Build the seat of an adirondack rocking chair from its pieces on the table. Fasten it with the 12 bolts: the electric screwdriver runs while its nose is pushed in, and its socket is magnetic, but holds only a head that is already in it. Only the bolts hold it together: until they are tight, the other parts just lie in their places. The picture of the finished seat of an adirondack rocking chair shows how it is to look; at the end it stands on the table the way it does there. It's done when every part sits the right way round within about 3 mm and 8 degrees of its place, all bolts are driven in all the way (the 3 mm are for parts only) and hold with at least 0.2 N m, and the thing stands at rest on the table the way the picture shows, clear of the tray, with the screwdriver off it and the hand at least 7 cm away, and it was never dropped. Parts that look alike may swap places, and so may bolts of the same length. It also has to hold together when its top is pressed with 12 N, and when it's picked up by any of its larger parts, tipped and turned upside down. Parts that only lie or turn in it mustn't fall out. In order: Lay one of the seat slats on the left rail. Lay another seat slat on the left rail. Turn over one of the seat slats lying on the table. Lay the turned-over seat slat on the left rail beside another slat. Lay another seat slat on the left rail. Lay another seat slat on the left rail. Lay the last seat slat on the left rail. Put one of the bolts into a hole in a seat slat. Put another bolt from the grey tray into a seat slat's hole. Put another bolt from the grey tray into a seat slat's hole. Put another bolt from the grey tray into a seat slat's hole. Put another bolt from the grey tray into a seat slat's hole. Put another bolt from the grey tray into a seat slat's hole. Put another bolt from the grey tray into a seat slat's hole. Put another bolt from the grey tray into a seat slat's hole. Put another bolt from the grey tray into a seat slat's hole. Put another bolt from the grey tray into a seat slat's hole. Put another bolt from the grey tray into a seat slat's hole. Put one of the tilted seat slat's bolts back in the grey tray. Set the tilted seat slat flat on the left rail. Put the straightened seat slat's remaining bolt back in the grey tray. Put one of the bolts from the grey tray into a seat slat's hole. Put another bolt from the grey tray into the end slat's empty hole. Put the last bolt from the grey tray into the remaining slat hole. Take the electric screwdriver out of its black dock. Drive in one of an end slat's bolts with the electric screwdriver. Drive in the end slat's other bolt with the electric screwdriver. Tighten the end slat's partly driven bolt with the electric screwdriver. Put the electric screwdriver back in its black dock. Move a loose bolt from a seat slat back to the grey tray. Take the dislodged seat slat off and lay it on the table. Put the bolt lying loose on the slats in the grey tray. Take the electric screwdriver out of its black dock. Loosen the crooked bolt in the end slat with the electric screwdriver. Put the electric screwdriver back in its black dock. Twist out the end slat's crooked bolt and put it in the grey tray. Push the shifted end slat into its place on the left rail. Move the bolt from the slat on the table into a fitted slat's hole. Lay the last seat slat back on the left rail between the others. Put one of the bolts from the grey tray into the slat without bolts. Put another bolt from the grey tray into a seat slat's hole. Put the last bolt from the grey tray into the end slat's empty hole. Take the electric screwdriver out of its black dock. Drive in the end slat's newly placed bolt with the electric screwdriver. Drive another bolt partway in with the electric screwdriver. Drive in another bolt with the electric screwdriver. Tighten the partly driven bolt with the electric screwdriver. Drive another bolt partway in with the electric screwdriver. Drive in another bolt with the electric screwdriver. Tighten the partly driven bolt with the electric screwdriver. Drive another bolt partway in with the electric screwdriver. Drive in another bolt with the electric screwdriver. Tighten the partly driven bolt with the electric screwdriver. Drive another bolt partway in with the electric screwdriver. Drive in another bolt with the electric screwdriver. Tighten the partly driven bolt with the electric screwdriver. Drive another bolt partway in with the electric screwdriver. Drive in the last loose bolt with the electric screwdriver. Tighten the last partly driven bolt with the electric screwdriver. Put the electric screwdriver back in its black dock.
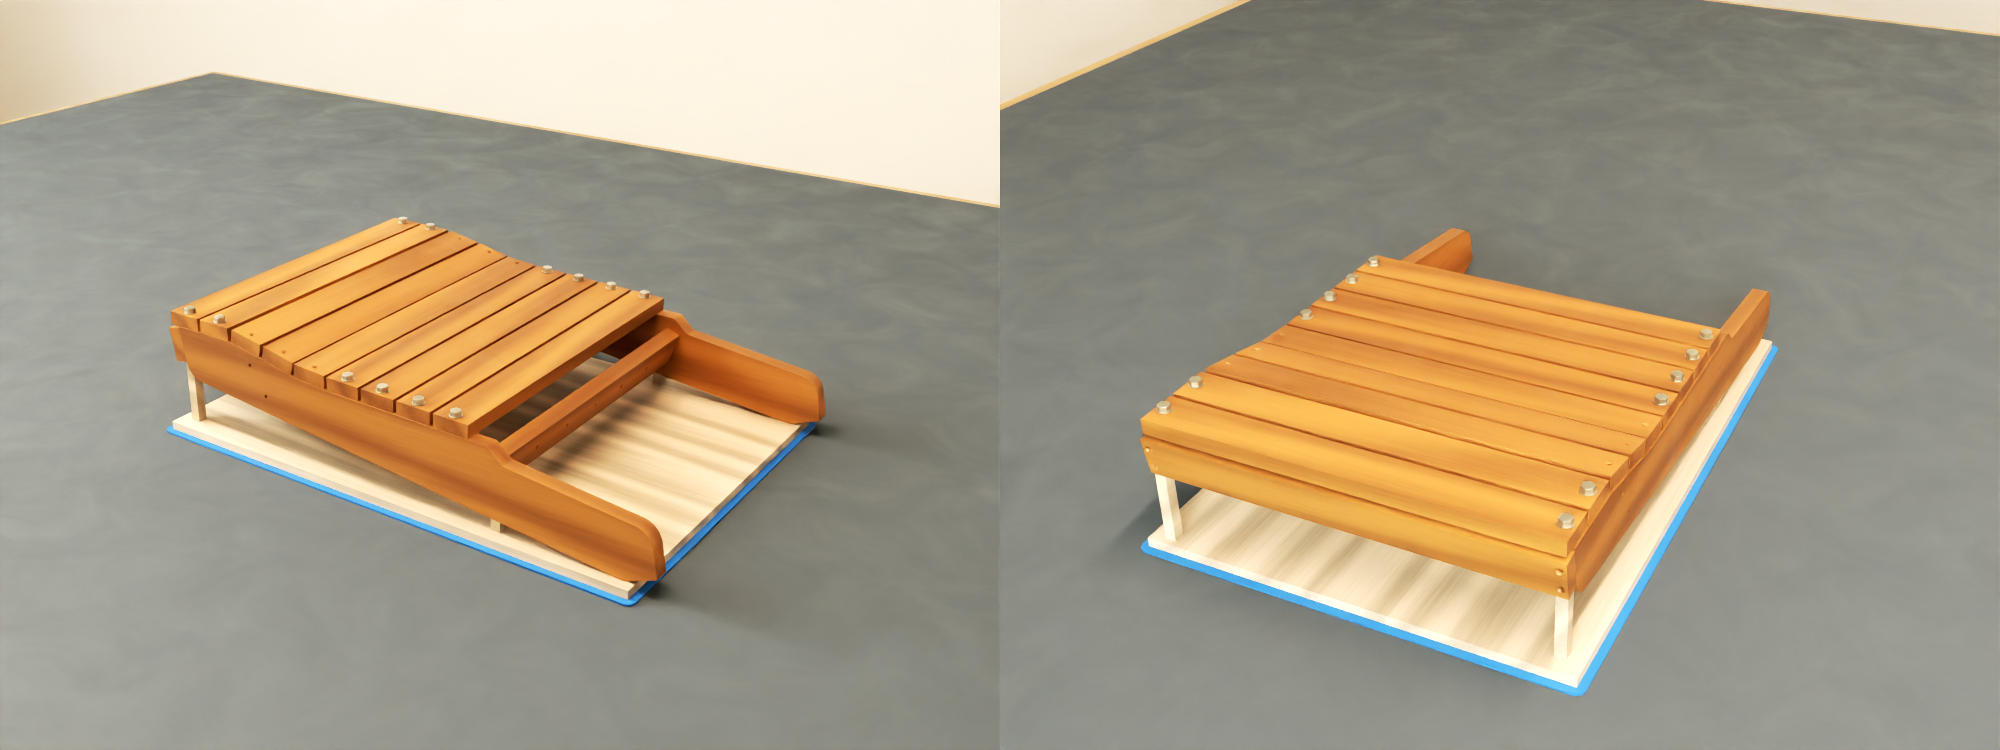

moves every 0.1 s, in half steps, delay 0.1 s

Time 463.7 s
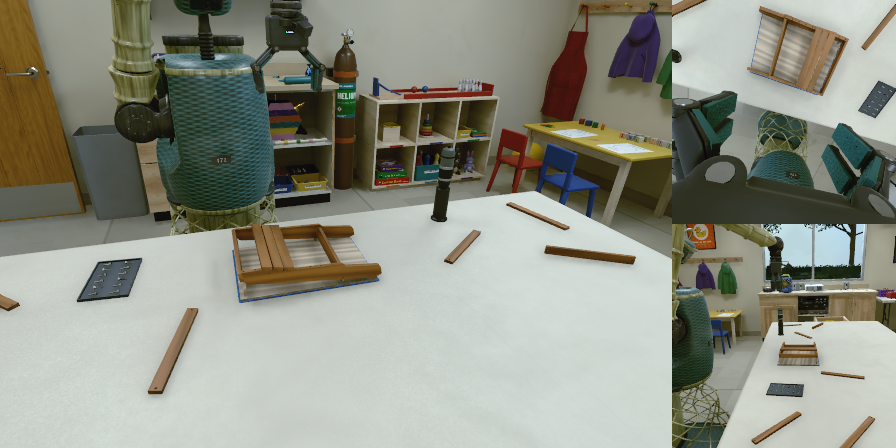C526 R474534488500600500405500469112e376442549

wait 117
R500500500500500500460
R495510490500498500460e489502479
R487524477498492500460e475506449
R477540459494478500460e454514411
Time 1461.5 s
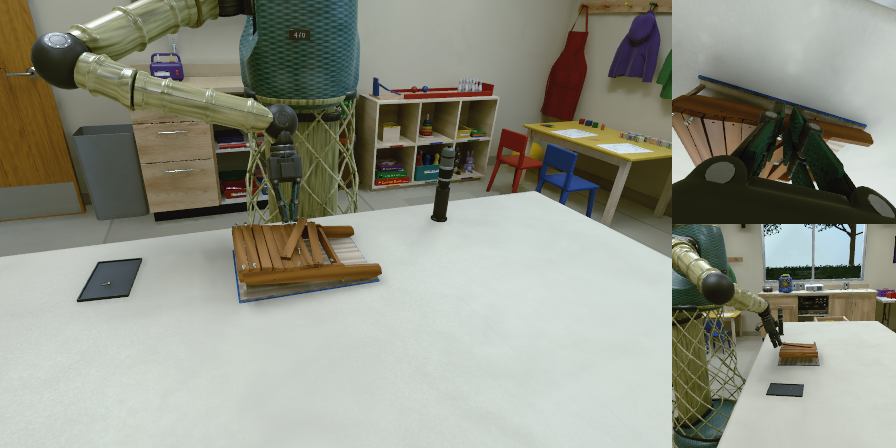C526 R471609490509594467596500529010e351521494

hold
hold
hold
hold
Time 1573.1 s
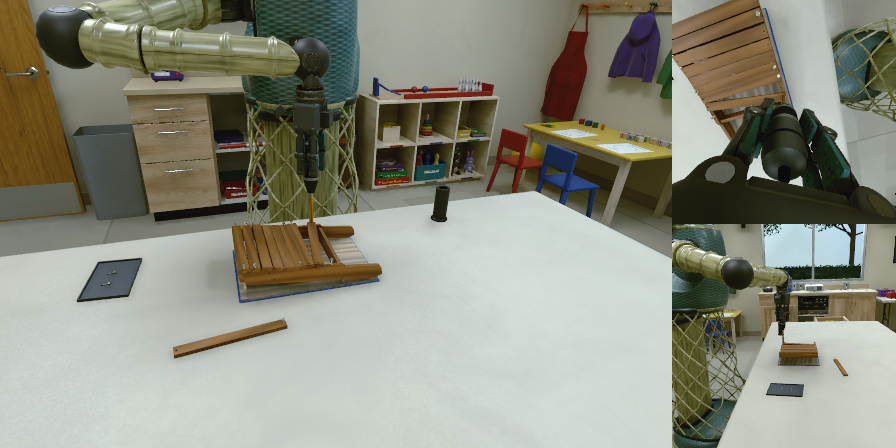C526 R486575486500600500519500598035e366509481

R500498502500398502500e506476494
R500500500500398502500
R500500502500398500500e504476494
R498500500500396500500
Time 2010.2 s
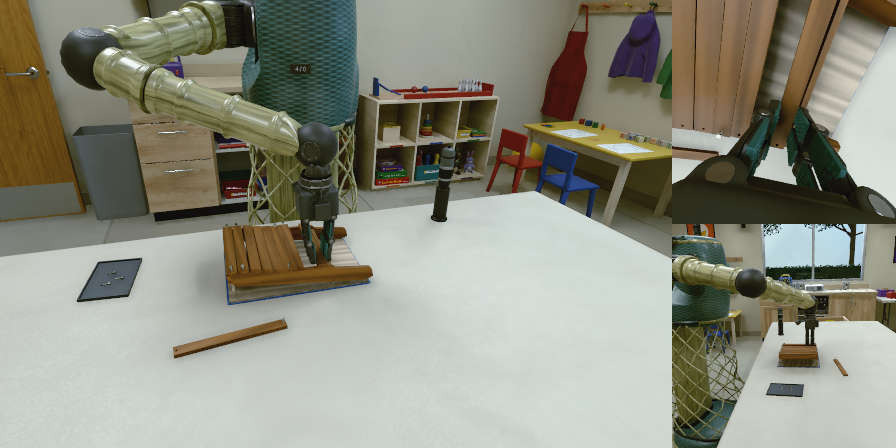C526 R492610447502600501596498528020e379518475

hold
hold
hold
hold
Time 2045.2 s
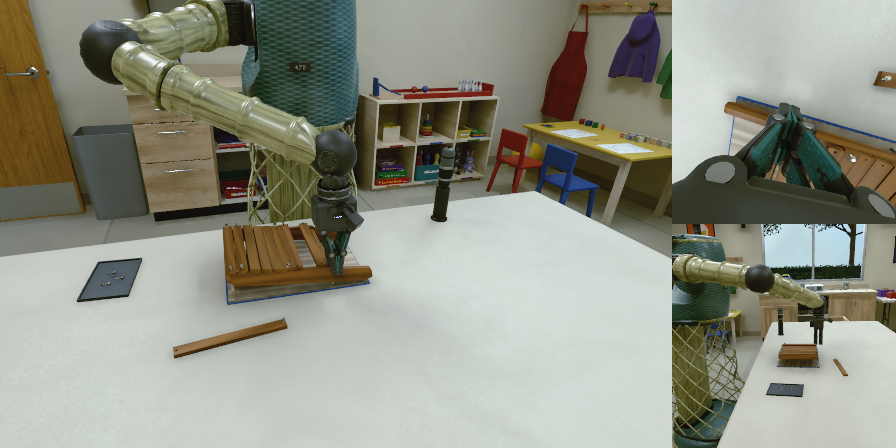C526 R501611436503600501404503474000e391515472

hold
hold
hold
hold
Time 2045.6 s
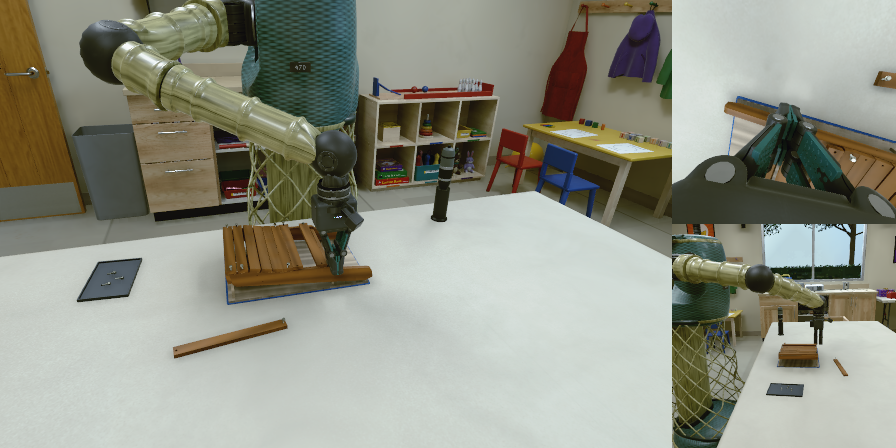C526 R501611436503600501404503474000e391515472

hold
hold
hold
hold
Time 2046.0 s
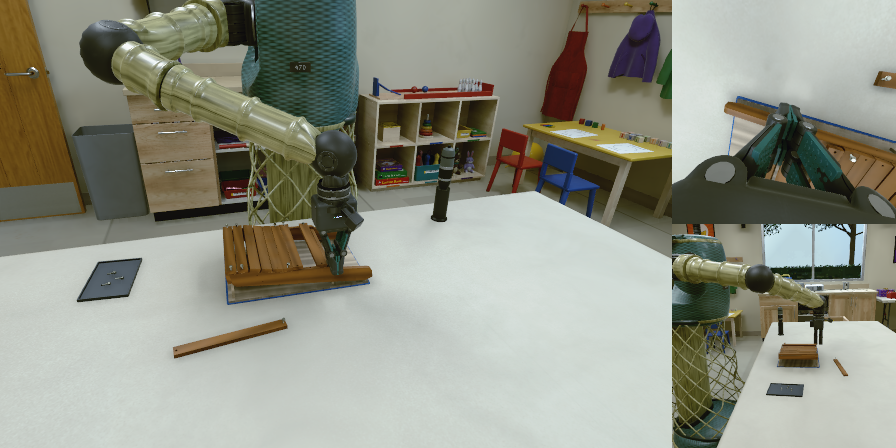C526 R501611436503600501404503474000e391515472

hold
hold
hold
hold
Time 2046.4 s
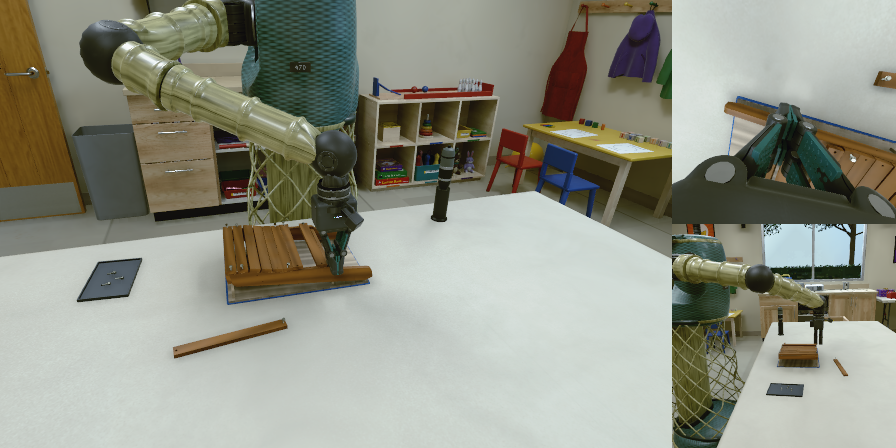C526 R501611436503600501404503474000e391515472

hold
hold
hold
hold
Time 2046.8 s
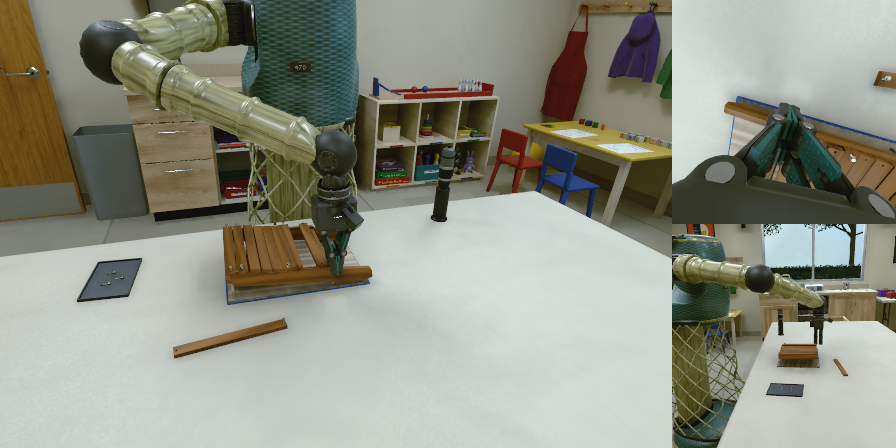C526 R501611436503600501404503474000e391515472

R500500500
R498500498502498498500
hold
R498500500
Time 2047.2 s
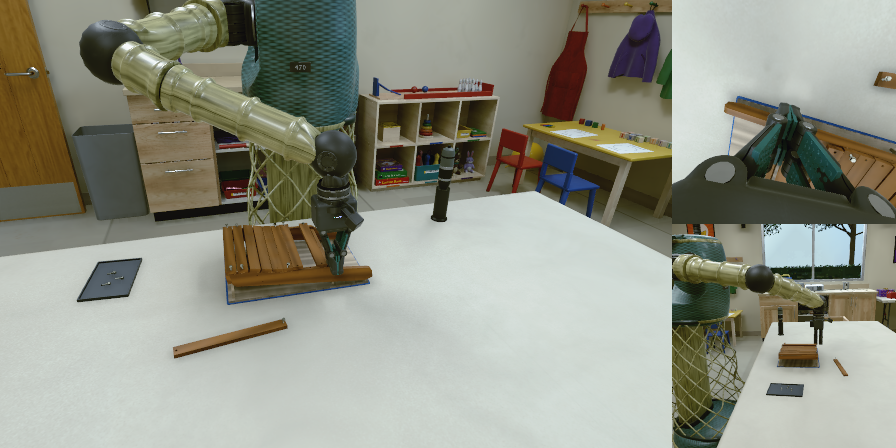C526 R501611436503600501404503473000e390515472

hold
hold
hold
R500500500
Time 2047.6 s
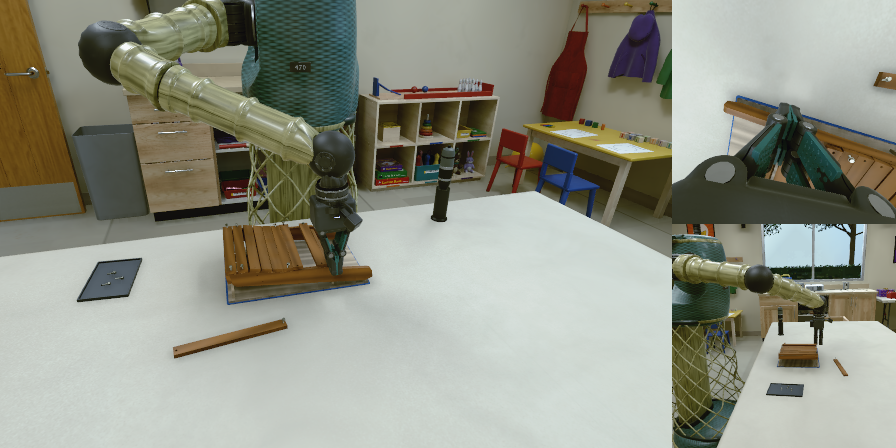C526 R500611436504600502404504473000e390515472

hold
hold
hold
hold
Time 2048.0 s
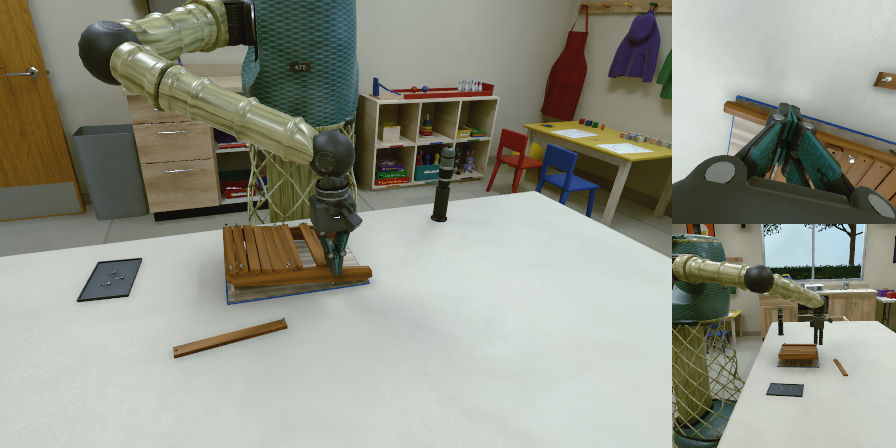C526 R500611436504600502404504473000e390515472

hold
hold
hold
R498500500
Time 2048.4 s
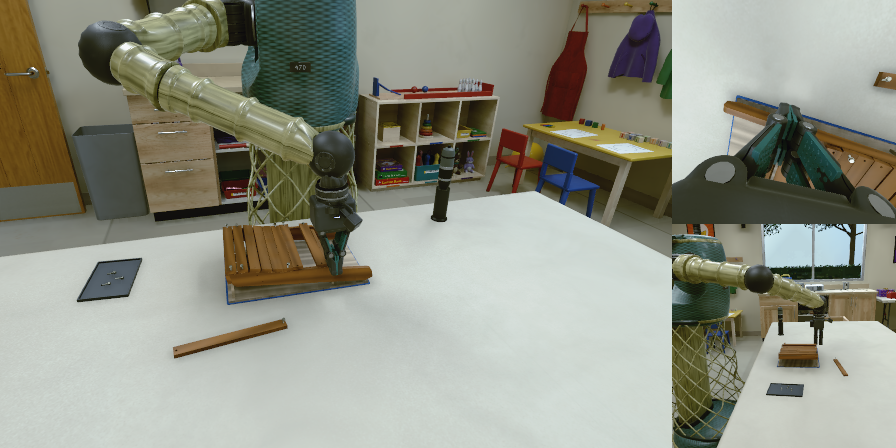C526 R500611436504600502404504473000e390515472

hold
hold
hold
hold
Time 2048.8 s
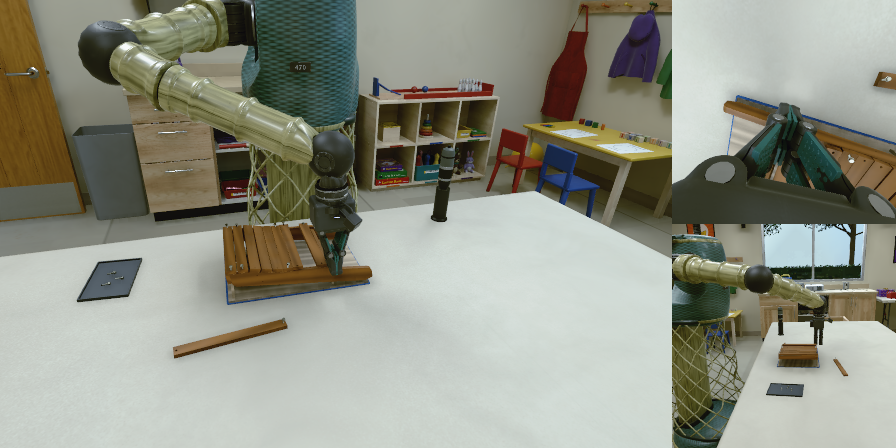C526 R500611436504600502404504473000e390515472

hold
hold
R498500500
R496500498
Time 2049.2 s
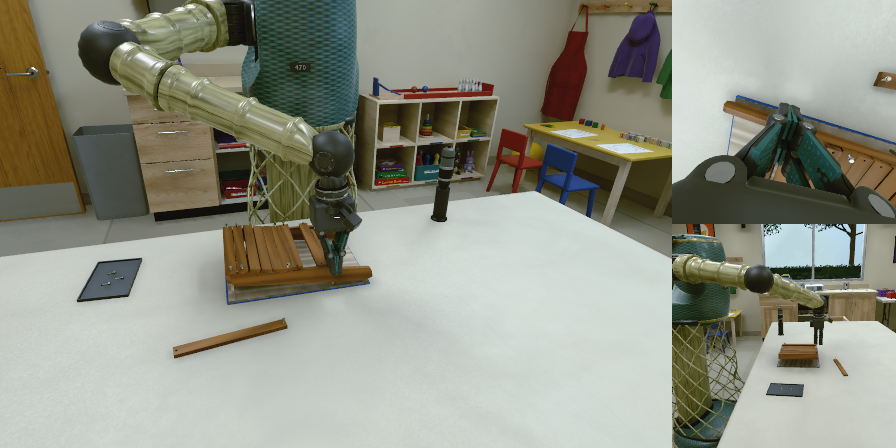C526 R500611436504600502404504473000e390515472

hold
hold
hold
hold
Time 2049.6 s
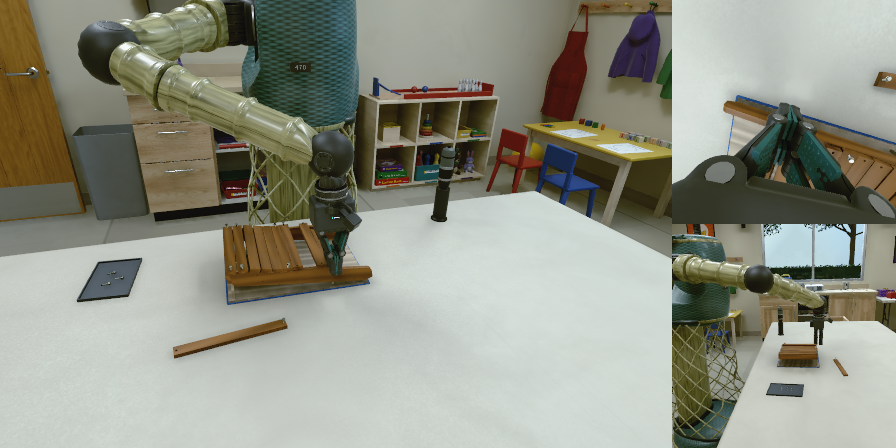C526 R500611436504600502404505473000e390515472

hold
hold
hold
hold
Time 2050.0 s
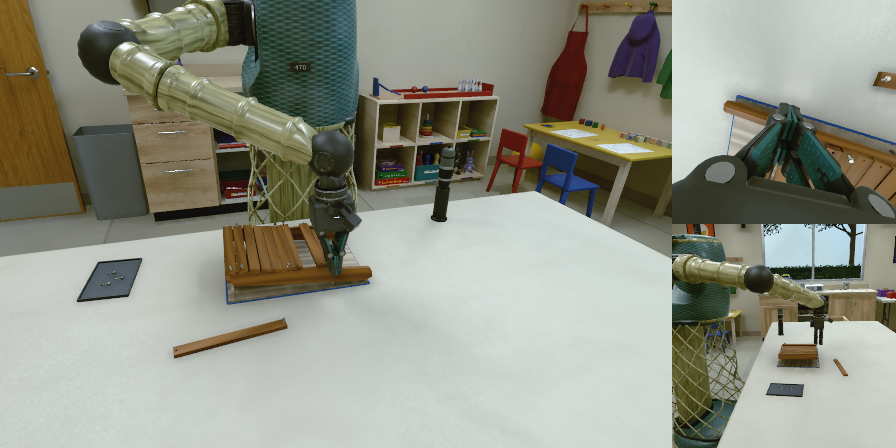C526 R500611436504600502404505473000e390515472

hold
hold
hold
hold
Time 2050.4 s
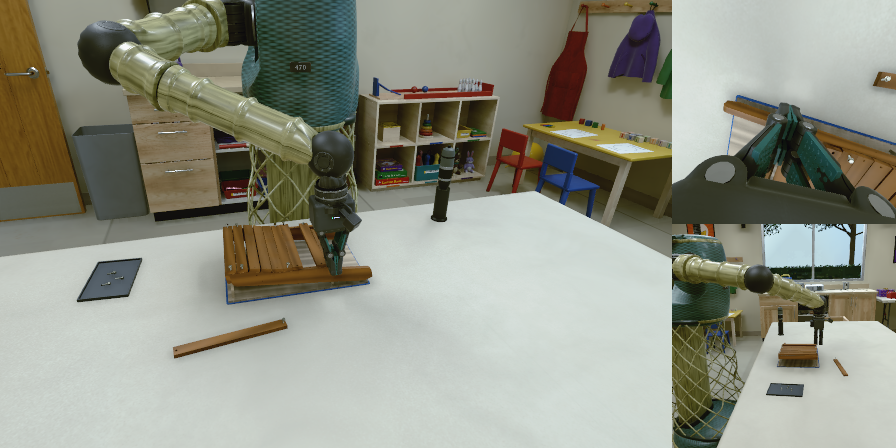C526 R500611436504600502404504473000e390515472

hold
hold
hold
hold
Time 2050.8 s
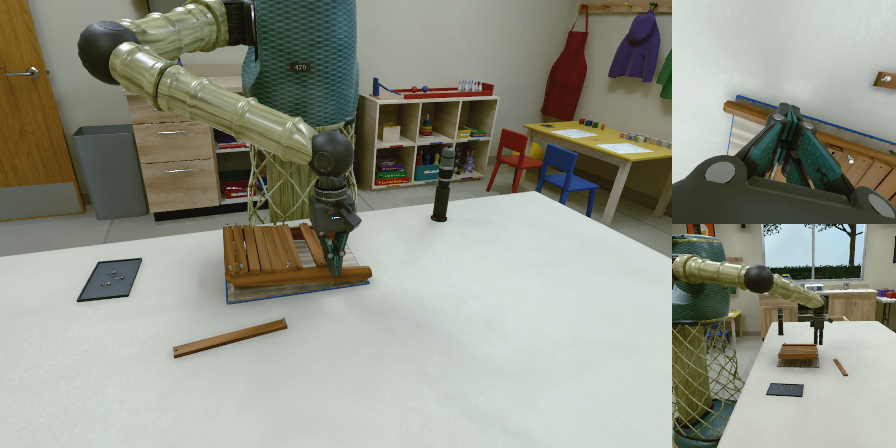C526 R500611436504600502404504473000e390515472

hold
hold
hold
hold
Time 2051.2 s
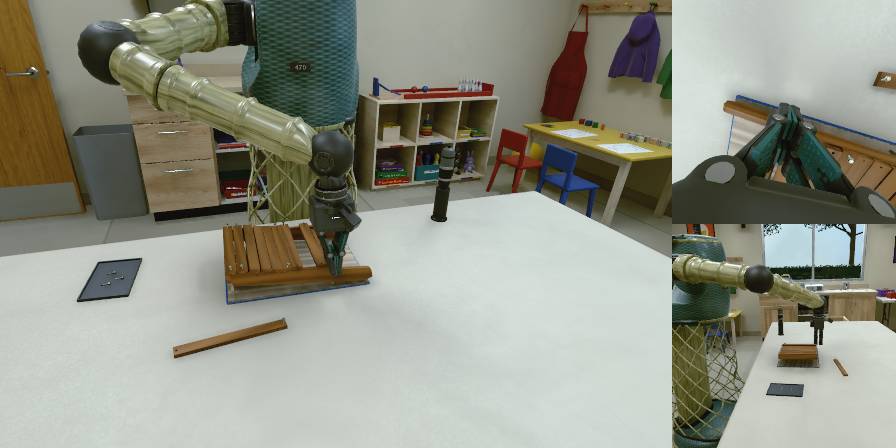C526 R500611436504600502404505473000e390515472

hold
hold
hold
hold
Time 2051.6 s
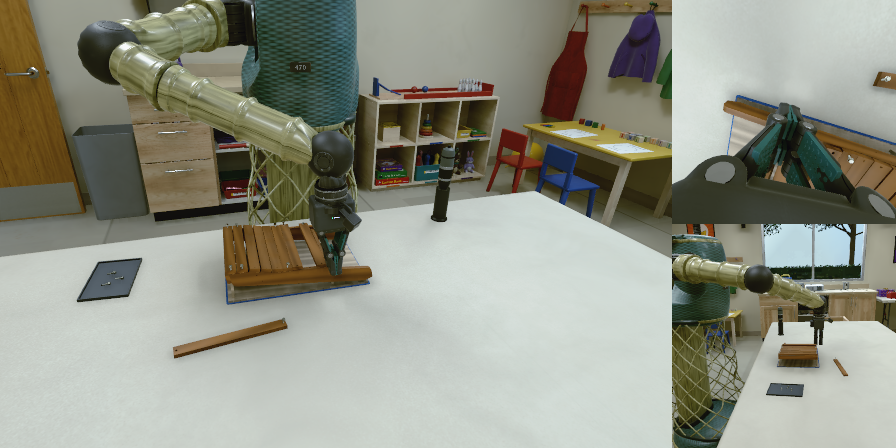C526 R500611436504600502404504473000e390515472

hold
hold
hold
hold
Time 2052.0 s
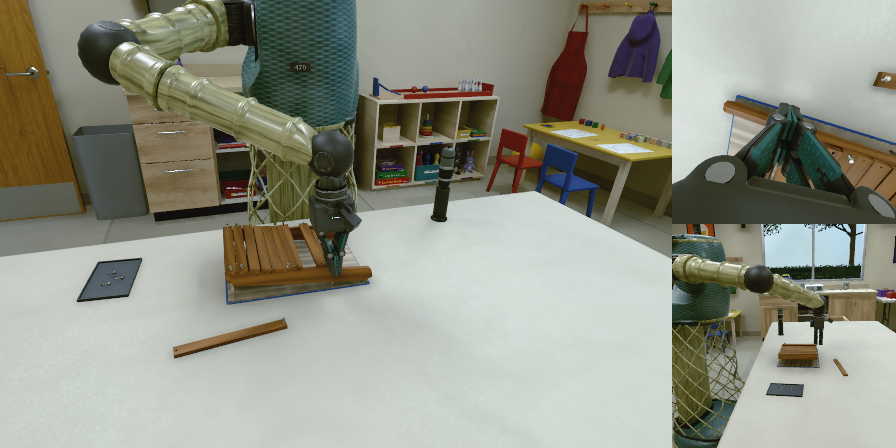C526 R500611436504600502404504473000e390515472

hold
hold
hold
hold
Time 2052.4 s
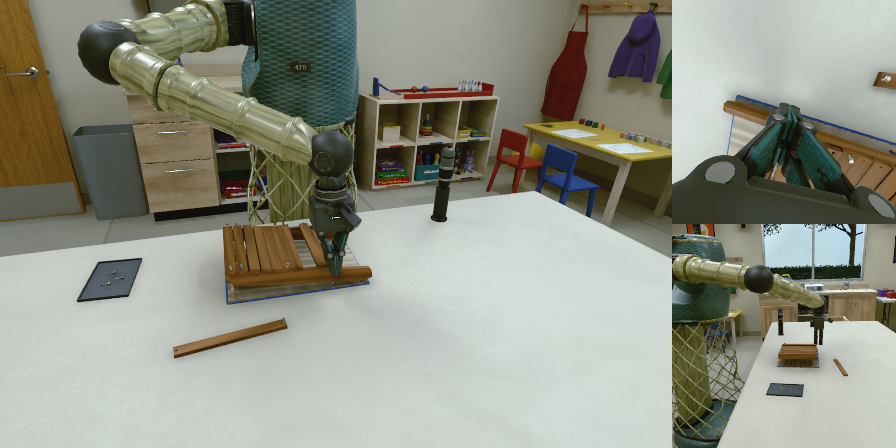C526 R500611436504600502404504473000e390515472

hold
hold
hold
hold
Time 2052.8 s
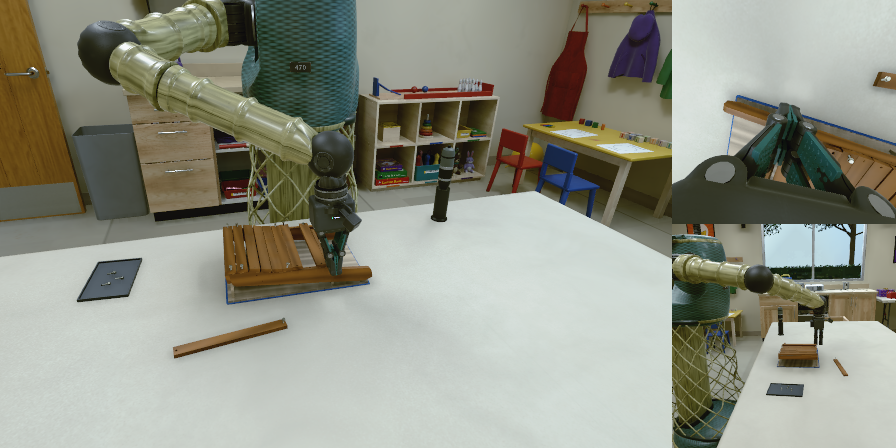C526 R500611436504600502404504473000e390515472

hold
hold
hold
hold
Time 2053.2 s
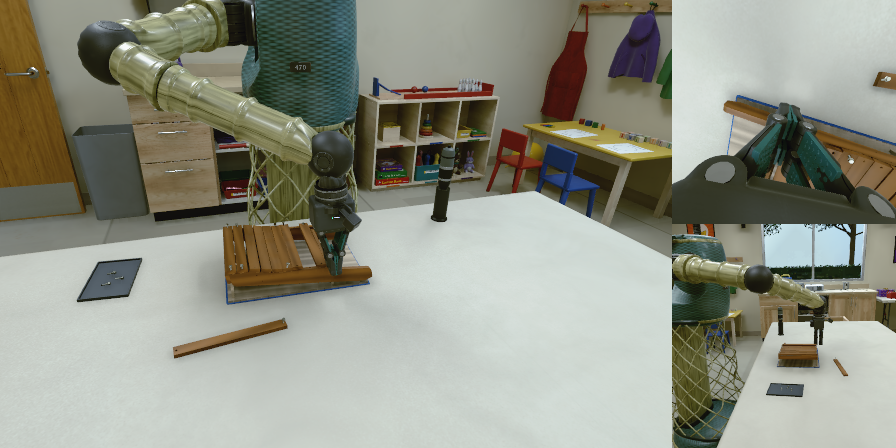C526 R500611436504600502404505473000e390515472

hold
hold
hold
R496502500
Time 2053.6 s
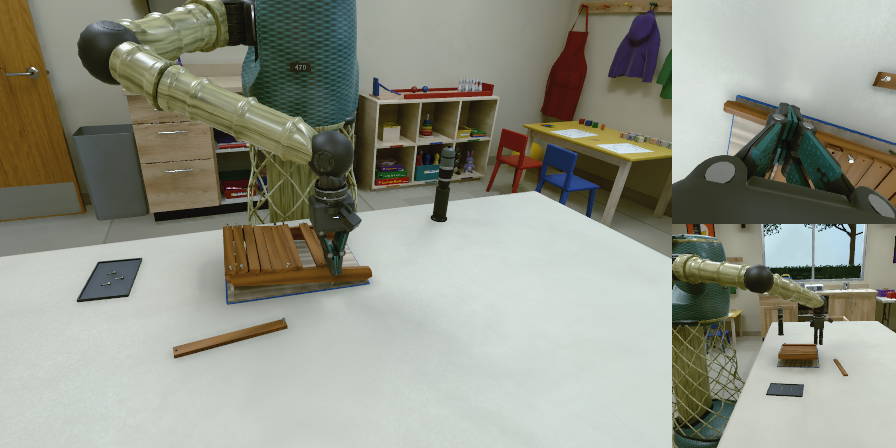C526 R500611436504600502404504473000e390515472

R496504500
R496506498
R496508498
R496510498
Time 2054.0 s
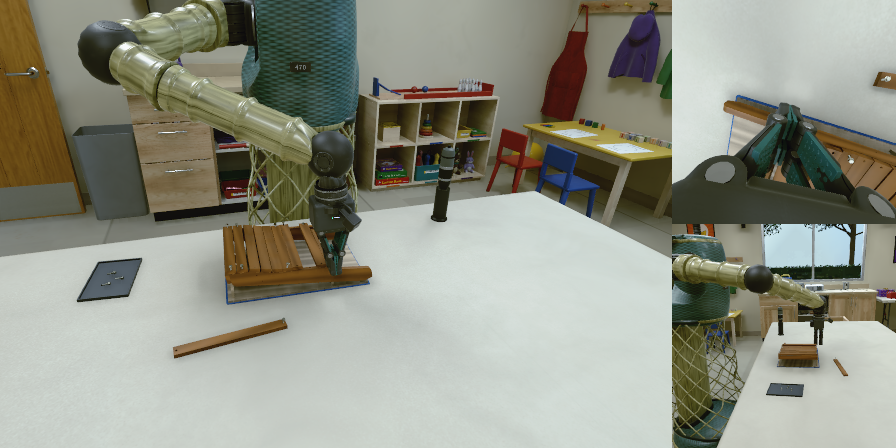C526 R500611436504600502404505473000e390515472

R496512498
hold
hold
hold
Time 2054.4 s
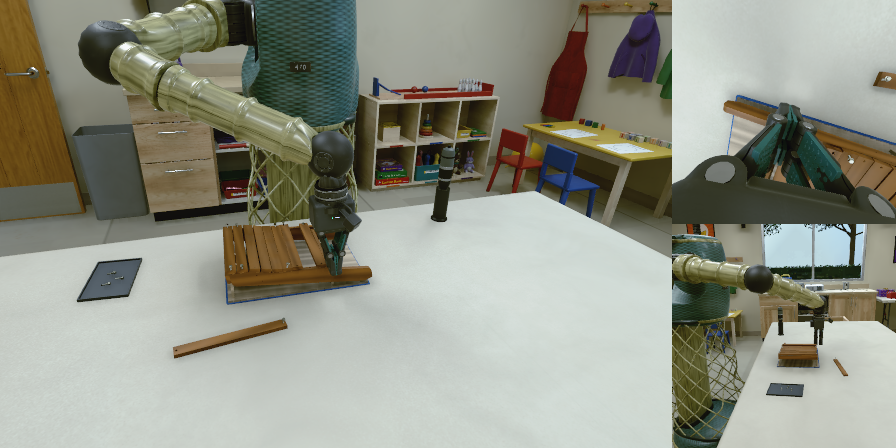C526 R500611436504600502404505473000e390515472

hold
hold
hold
hold
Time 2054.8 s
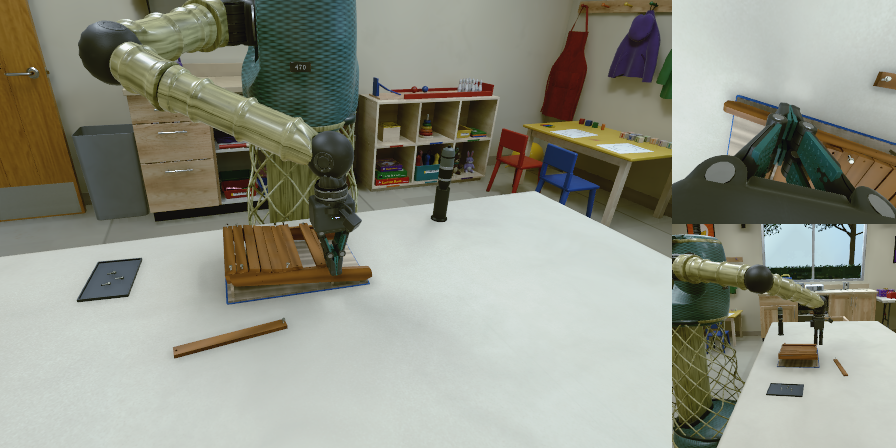C526 R500611436504600502404505473000e390515472

hold
hold
hold
hold
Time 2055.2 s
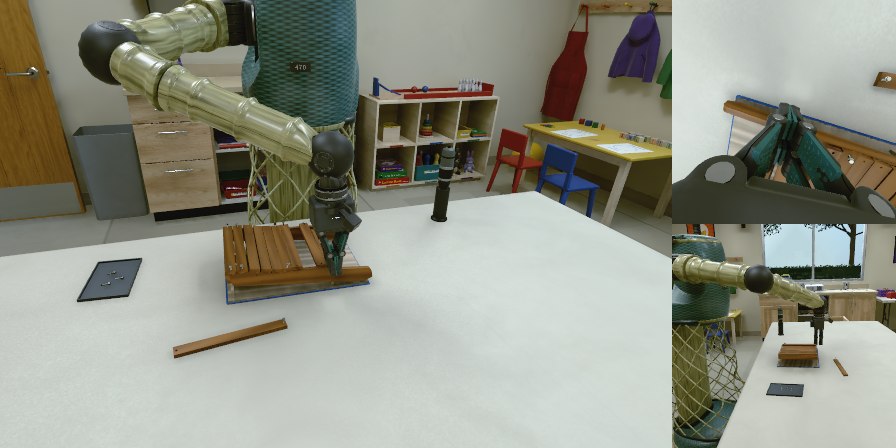C526 R500611436504600502404504473000e390515472

R496514500
R496516498
R496518498
R496520498
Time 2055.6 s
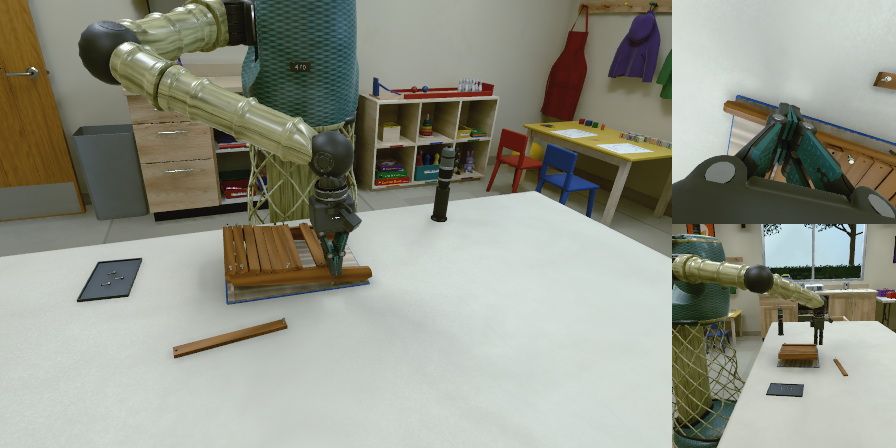C526 R500611436504600502404505473000e390515472

hold
hold
hold
R496520498498502500500
hold
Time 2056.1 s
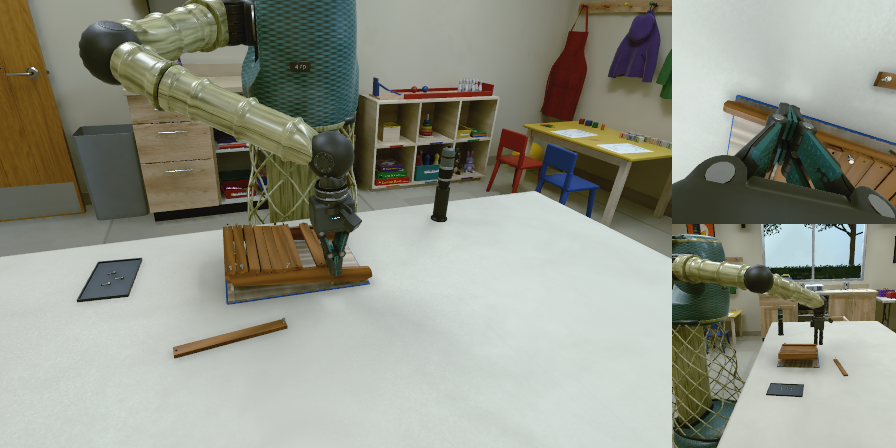C526 R500611436504600502404504473000e390515472

hold
hold
hold
hold
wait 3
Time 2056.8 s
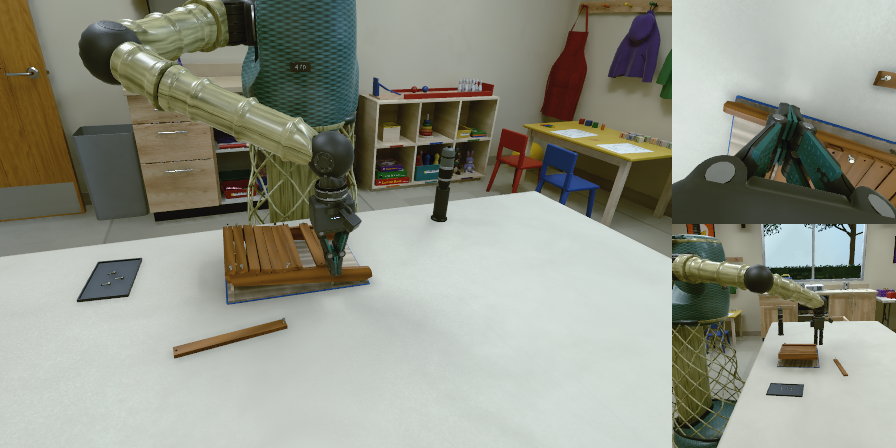C526 R500611436504600502404504474000e390515472

hold
hold
hold
hold
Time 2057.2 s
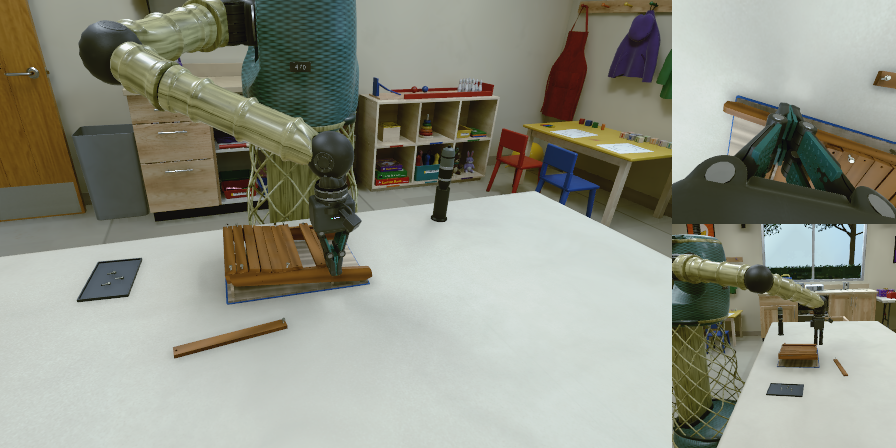C526 R500611436504600502404504474000e390515472

hold
hold
hold
hold
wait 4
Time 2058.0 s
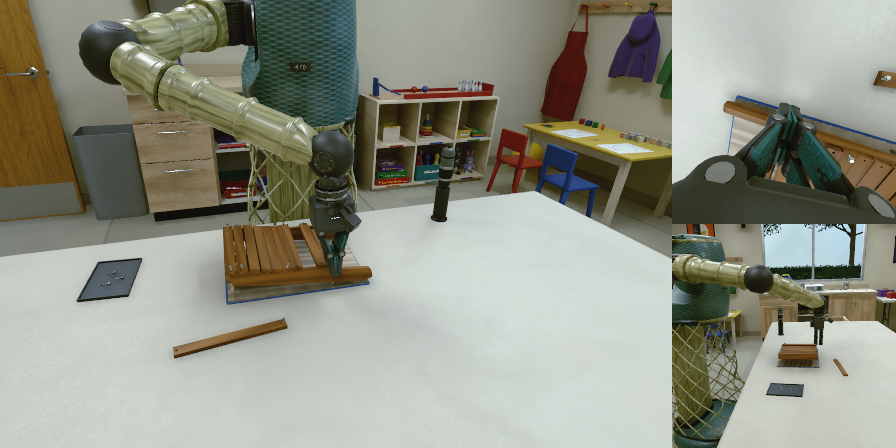C526 R500611436504600502404504474000e390515472

hold
hold
hold
hold
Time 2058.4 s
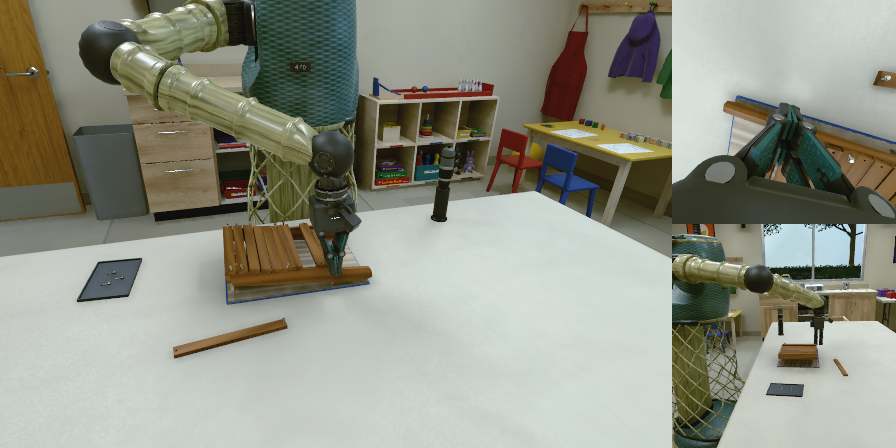C526 R500611436504600502404504474000e390515472

hold
hold
hold
hold
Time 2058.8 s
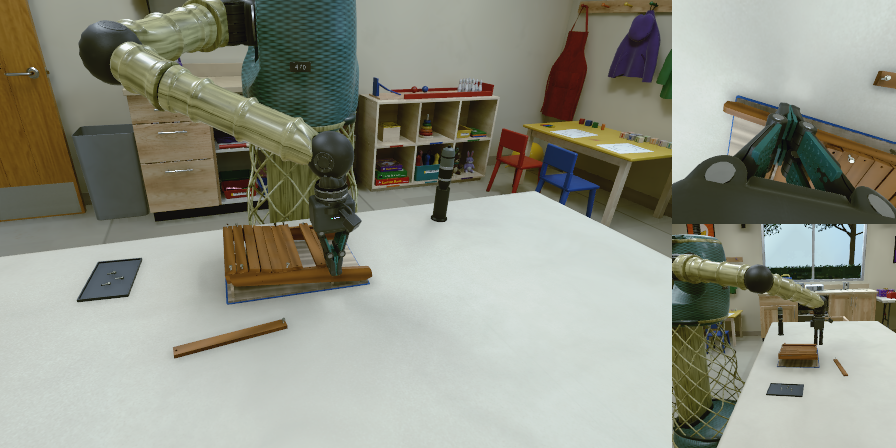C526 R500611436504600502404504474000e390515472

hold
hold
hold
hold
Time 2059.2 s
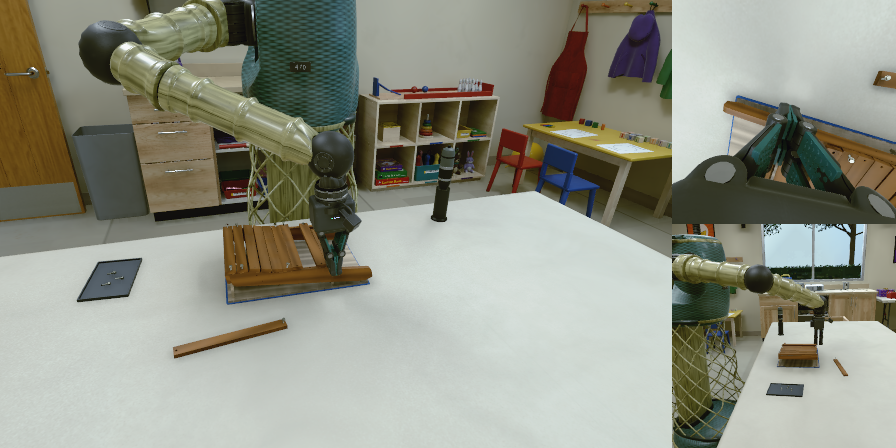C526 R500611436504600502404504474000e390515472

hold
hold
hold
hold
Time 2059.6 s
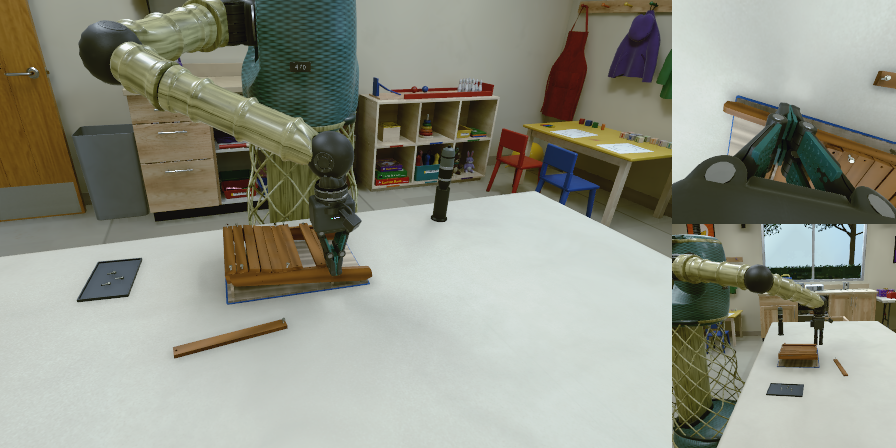C526 R500611436504600502404504474000e390515472

hold
hold
hold
hold
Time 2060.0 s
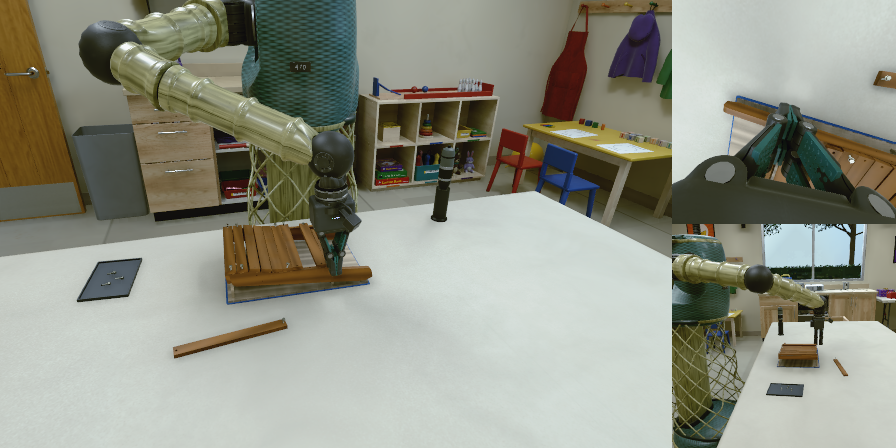C526 R500611436504600502404504474000e390515472

R496522498
R494524498
R494526498
R494528498
hold
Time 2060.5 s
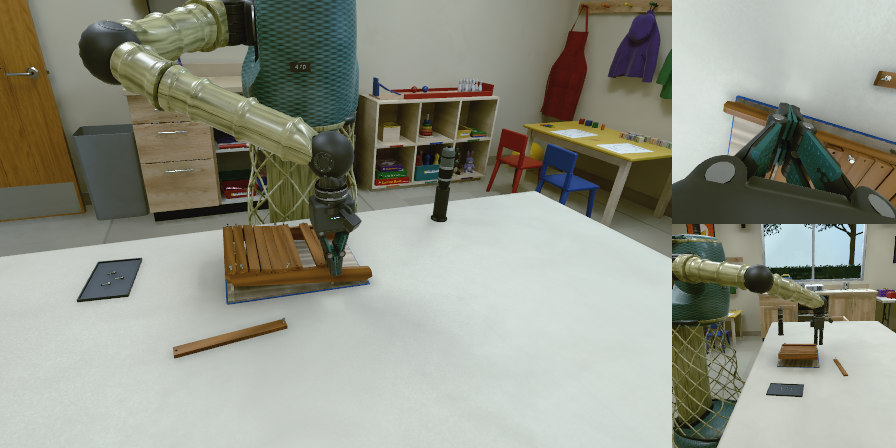C526 R500611436504600502404505474000e390515472

R494530498
hold
hold
hold
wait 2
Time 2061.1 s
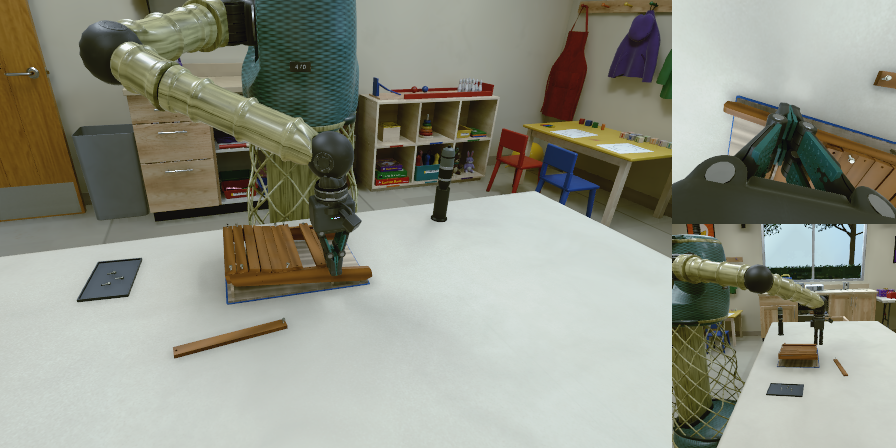C526 R500611436504600502404505474000e390515472

hold
hold
hold
hold
